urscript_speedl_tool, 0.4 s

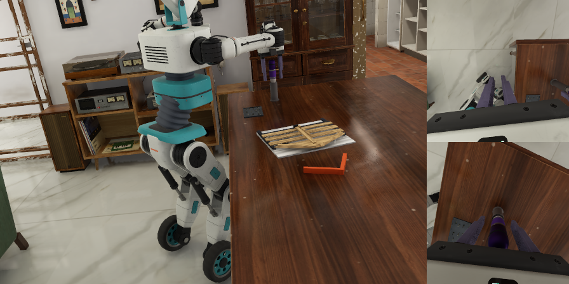R 250 535 2149, 1 100 -1, 98 0 19, 75. L -116 398 2279, 0 100 0, 99 0 11, 20. Base. Camera 663, -5 37 93, 99 13 0

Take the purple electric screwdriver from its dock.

speedl(in_tool([0.000, 0.000, 0.010, 0.00, -0.01, 0.00]), a=5) # right
rq_move(106) # right
speedl(in_tool([0.000, 0.000, 0.000, 0.00, 0.00, 0.00]), a=5) # left
rq_move(216) # left
set_base([0.000, 0.000, 0.000])
